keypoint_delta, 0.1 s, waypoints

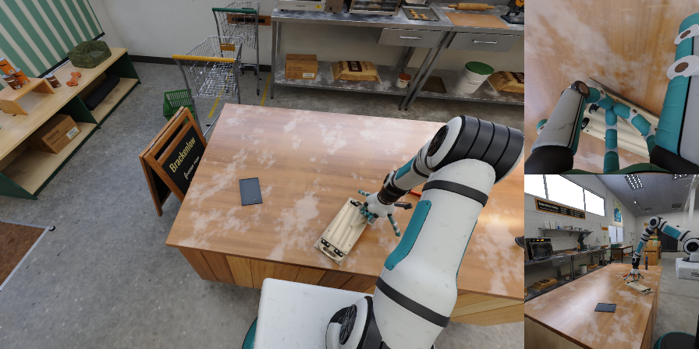R 458 873 467, 1 100 5, -90 3 -44, 4, tips 0 -10 132, 113 -37 129, 6 8 133, -6 8 132, -109 -36 132. Base. Camera 900, 0 78 62, 100 0 0

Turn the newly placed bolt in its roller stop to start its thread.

R500500501496501496504500500t500500500i499500500m499500500r500500500l497500497 B500500500
